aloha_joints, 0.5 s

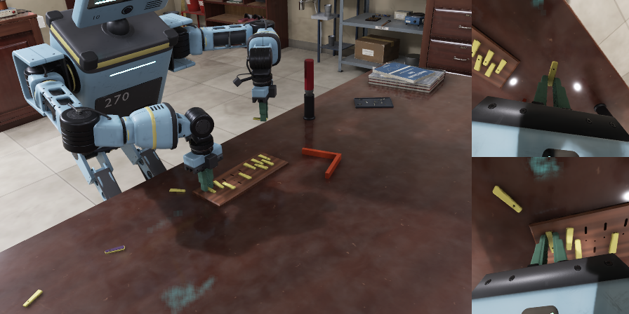R joints 112 14 -95 84 -97 82 68, 527 -29 26, 0 0 -100, -4 100 0, 12. L joints 115 67 -87 120 -93 89 -97, 440 318 102, 0 0 -100, -50 87 0, 12. Torso joints 359. Base. Camera 1441 -691 731, -66 57 -48, 68 72 -8
[2.000, 1.163, -1.514, 2.088, -1.625, 1.559, -1.694, 0.11, 1.958, 0.247, -1.660, 1.462, -1.696, 1.432, 1.192, 0.11, 0.359, 0.000, 0.000, 0.000]

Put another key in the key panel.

[2.000, 1.162, -1.514, 2.088, -1.625, 1.559, -1.694, 0.00, 1.956, 0.248, -1.662, 1.464, -1.698, 1.429, 1.193, 0.24, 0.359, 0.000, 0.000, 0.000]
